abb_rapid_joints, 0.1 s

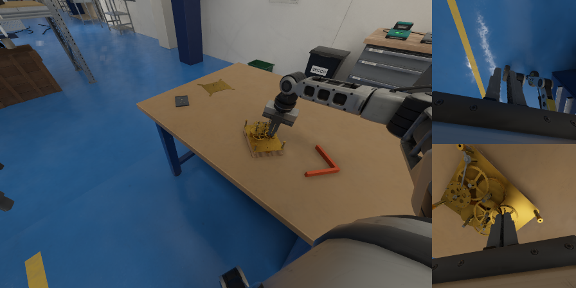R joints 63 67 -71 79 82 -77 65, 470 -446 81, 7 3 -100, -80 -59 -8, 2. L joints 62 59 -51 107 80 -108 41, 420 300 198, 0 1 -100, -1 -100 -1, 12. Torso joints 394. Base. Head -25 45. Camera 114 -34 510, 64 -30 -71, -42 -91 0
T_ROB_R: MoveAbsJ [62.8,66.8,-71.2,79.0,82.0,-77.4,64.6], vmax, fine, tool0;
T_ROB_R: g_MoveTo 2.4;
T_ROB_L: MoveAbsJ [62.2,58.7,-51.0,107.2,80.4,-108.3,41.4], vmax, fine, tool0;
T_ROB_L: g_MoveTo 12.2;
Set_torso [394.4];
Set_base [0.0,0.0,0.0];
Set_head [-24.7,45.0];

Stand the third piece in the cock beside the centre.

T_ROB_R: MoveAbsJ [62.5,66.7,-71.2,78.7,81.9,-77.0,64.3], vmax, fine, tool0;
T_ROB_R: g_MoveTo 0.0;
Set_base [0.0,0.1,0.0];
Set_head [-24.6,45.0];
